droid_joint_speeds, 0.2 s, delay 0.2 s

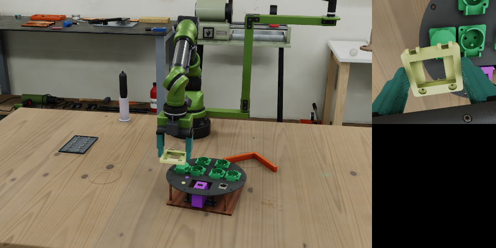R joints -6 36 -4 78 -21 80 -18, 491 26 889, -4 -2 -100, 4 100 -3, 72. Camera 1726 242 1466, -92 -14 -36, -15 99 1

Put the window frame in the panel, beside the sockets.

[-0.22, 0.52, -0.03, -0.77, -0.09, 0.35, 0.27, 0.34]
